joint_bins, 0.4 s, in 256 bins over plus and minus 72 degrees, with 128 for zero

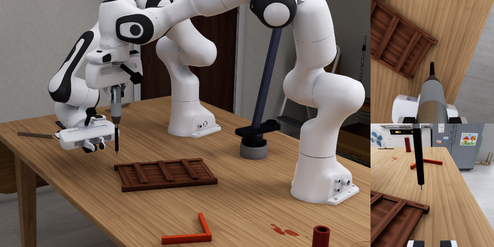R joints 25 35 -19 122 97 82 26, 571 -116 108, 0 97 -25, 100 0 0, 15. L joints -11 22 54 104 -21 65 -25, 553 -17 304, 0 1 -100, 97 24 0, 32. Camera 1359 1529 774, -54 -78 -31, -83 56 2

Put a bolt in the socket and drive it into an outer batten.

130 117 114 140 109 117 130 34 121 114 129 147 139 116 145 1
